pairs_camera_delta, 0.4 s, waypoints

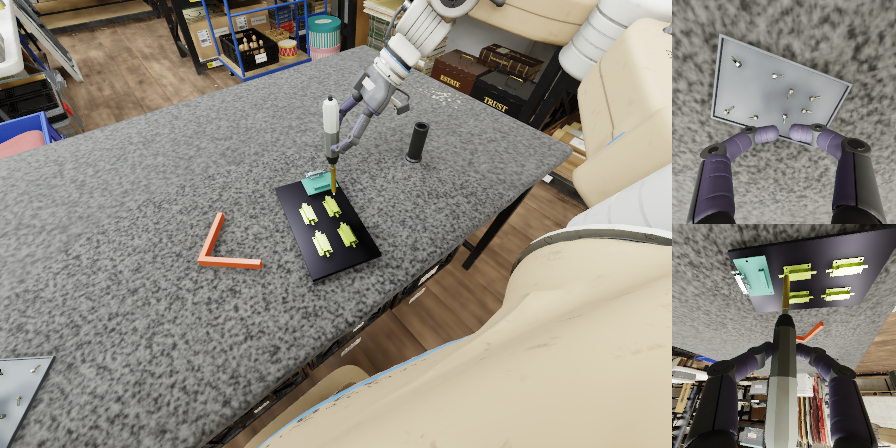R -4 -163 556, -60 60 53, 24 77 -60, 20, tips 0 -18 146, 0 18 146. L -549 290 414, 0 61 80, 42 72 -55, 9, tips 0 13 130, 0 -13 130. Base. Head -37 52. Camera 530, 0 -61 -79

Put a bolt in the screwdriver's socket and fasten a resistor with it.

R: position x=+1 y=+2 z=+3 rotation rx=+0.0 ry=+0.0 rz=-0.1 grip=-15 thumb thumb_x=+0 thumb_y=+33 thumb_z=-19 index index_x=+0 index_y=-45 index_z=-30 | L: position x=-1 y=+0 z=+1 rotation rx=+0.0 ry=+0.1 rz=+0.0 grip=-1 thumb thumb_x=+0 thumb_y=+0 thumb_z=+0 index index_x=+0 index_y=+0 index_z=+0 | base forward=+0 left=+0 turn_left=+0.0
